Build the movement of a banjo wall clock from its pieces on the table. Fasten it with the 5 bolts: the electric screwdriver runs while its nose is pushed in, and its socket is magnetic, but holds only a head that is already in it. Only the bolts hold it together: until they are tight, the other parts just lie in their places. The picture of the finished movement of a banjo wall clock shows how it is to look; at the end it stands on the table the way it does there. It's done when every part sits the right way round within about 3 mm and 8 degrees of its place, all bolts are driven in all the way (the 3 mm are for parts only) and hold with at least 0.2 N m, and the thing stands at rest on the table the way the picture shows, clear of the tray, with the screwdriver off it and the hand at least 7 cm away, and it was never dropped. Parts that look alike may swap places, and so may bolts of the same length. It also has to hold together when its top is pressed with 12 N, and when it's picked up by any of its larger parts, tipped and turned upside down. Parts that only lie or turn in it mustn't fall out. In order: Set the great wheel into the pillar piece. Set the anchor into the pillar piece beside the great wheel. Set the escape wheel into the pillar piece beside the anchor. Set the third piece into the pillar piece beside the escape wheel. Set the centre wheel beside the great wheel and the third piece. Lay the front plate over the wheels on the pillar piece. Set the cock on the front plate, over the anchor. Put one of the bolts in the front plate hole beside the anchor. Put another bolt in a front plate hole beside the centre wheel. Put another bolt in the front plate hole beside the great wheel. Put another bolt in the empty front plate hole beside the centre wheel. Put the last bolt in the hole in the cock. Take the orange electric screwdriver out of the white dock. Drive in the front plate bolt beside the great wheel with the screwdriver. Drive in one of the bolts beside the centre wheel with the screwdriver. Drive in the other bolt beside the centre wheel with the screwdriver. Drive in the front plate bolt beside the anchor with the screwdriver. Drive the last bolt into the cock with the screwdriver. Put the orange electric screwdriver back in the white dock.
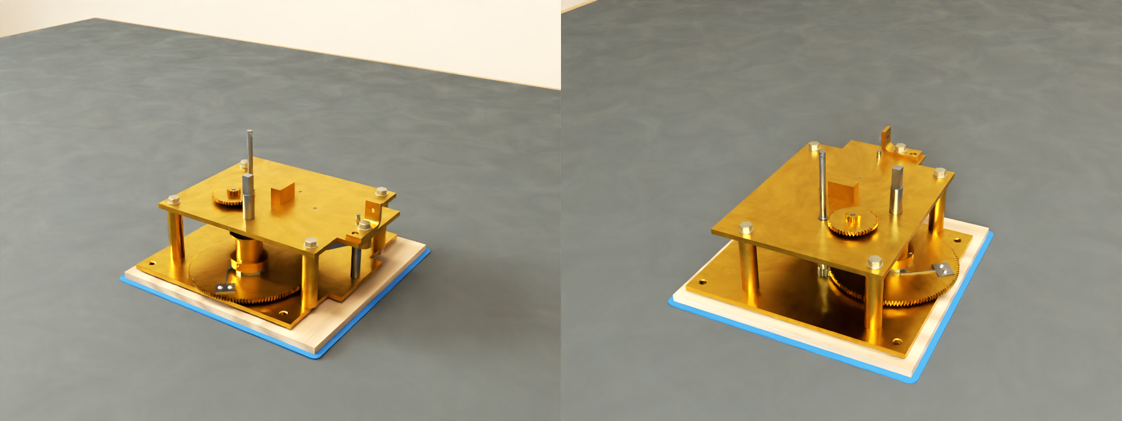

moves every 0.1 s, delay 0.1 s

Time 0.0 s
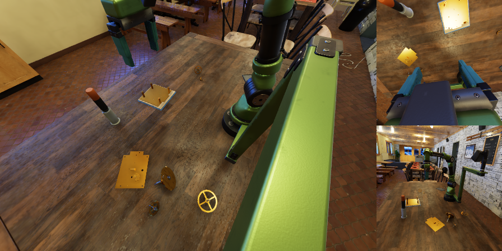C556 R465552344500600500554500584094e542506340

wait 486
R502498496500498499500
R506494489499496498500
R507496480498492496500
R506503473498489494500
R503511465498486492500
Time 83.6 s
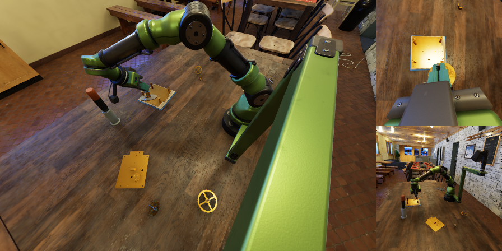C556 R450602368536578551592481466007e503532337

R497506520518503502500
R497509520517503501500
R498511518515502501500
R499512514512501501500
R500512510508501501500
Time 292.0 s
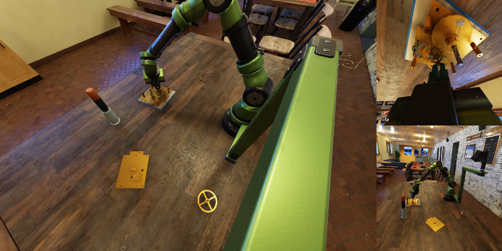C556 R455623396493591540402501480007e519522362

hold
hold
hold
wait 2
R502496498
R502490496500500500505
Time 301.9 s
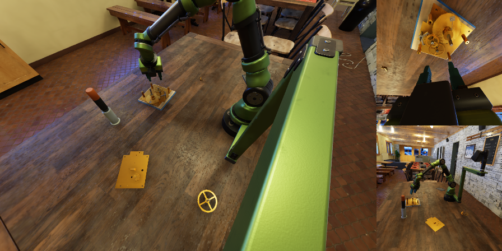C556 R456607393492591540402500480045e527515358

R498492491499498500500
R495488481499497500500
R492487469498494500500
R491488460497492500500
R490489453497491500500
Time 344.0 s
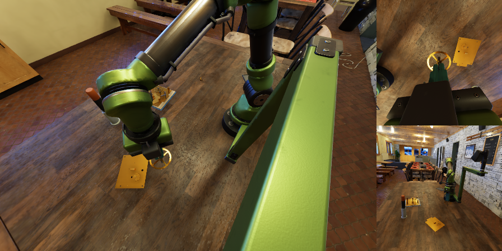C556 R477590282500600500404500471003e531511333

R487500514500519500500
R488500514500519500500
R488500514500519500500
R488500514500519500500
R489500515500519500500
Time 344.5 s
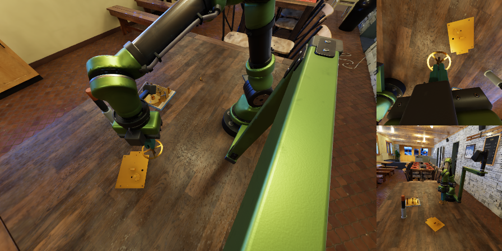C556 R470590290500600500400500506003e530511335

R489499515501518500500
R489499515501518500500
R490499515500519500500
R490498516500519500500
R490498516500519500500
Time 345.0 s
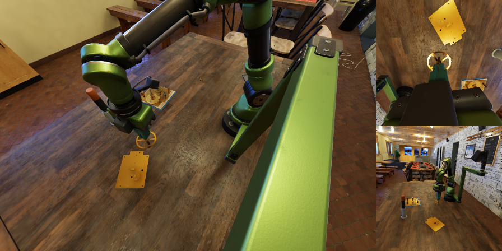C556 R465590297500600500407500537003e529511336

R489500516500519500500
R490501516500519500500
R491501515500519500500
R491500515500518500500
R491499515500518500500
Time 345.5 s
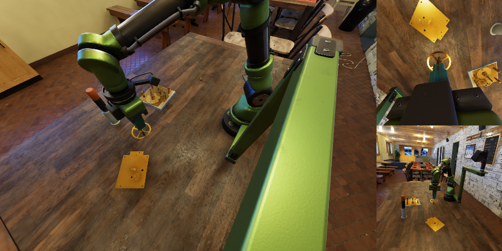C556 R460590306500600500426500567003e528512337

R491498515500519500500
R492498515501519500500
R493498516501519500500
R493499517500519500500
R493499516500519500500
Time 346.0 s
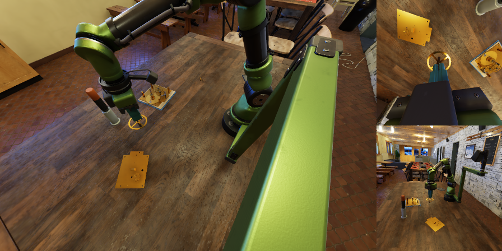C556 R455589315500600500457500590003e527513338

R494499515500518500500
R494499515500518500500
R493500516500519500500
R494501516500519500500
R496501516500519500500
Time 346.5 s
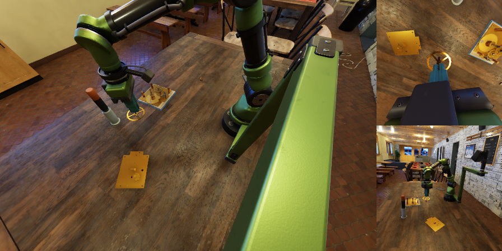C556 R451589323501600500491500600003e525514339

R495500517500519501500
R494500517500519500500
R495500517500519500500
R496500517500518500500
R496500517501518500500
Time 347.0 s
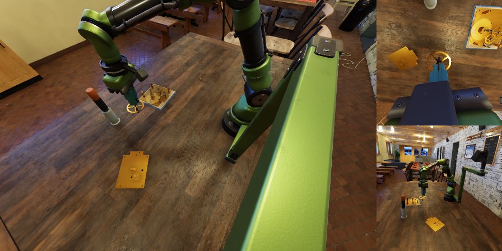C556 R449589332500600500527500596003e524514341

R496501516501519500500
R496501517500519500500
R496501518500519500500
R496501517500519500500
R497500516500519500500
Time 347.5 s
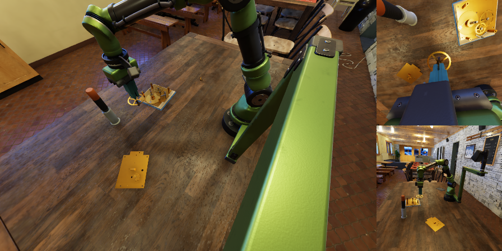C556 R447590342501600500558499581003e522515342

R497500517500519500500
R497500517500518500500
R497501517500518500500
R497501517500519500500
R498502518500519500500
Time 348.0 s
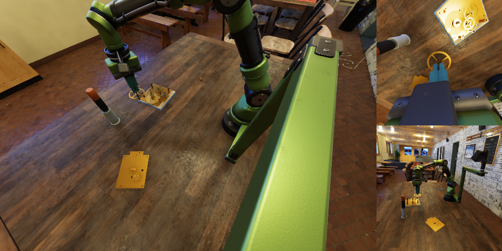C556 R445590351501600500583499556003e521516344

R499503518500519500500
R498502517500519500500
R497501516500519500500
R498501517501519500500
R500502518501518500500
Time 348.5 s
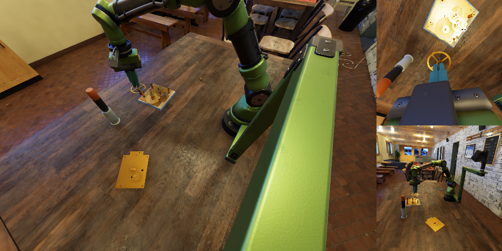C556 R444591360501600500597499523003e519518346

R500503518500518500500
R499504518500519500500
R499504517500519500500
R500504517500519500500
R501503518500519500500
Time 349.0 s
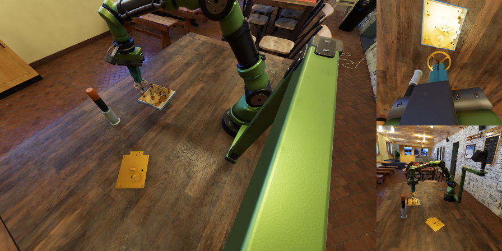C556 R443593370501600500599499488003e516520348

R501503519500519500500
R501504518500518500500
R501505517501518500500
R501506517501519500500
R501508517500519500500
